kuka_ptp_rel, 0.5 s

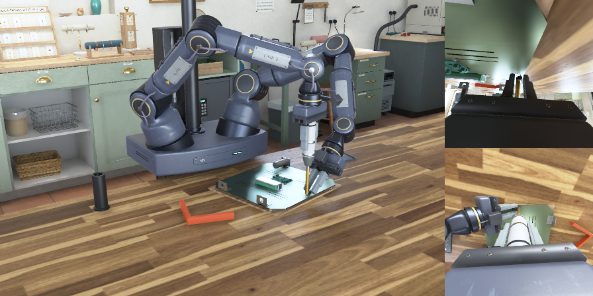R joints -29 58 13 64 -28 74 32, 512 92 178, 0 0 -100, 28 -96 0, 35. L joints 32 55 26 98 15 29 -109, 509 111 33, 16 -72 -67, 98 21 1, 17. Torso joints 481. Base. Camera 1546 -836 614, -81 50 -31, 53 85 -2

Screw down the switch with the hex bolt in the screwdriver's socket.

R: PTP_REL {A1 0.15, A2 0.06, A3 -0.09, A4 0.59, A5 -0.07, A6 -0.64, A7 0.10}
R: GRIP(0.0)
